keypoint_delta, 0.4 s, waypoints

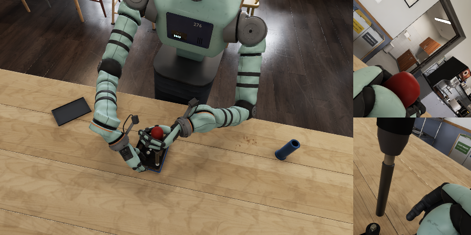R -62 692 254, 41 90 15, 32 1 -95, 15, tips 13 20 105, 13 58 105, 6 37 62. L -62 507 271, -98 -14 12, 13 -6 99, 0, tips 12 -39 101, 17 -37 102, 4 -38 102. Base. Camera 1554, 6 84 54, 100 -7 0

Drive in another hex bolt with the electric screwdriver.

R503504501501500496498500505t500500499i500500500m500500500 L500501500500500501500500501t510478489i497527479m500507496 B500500500
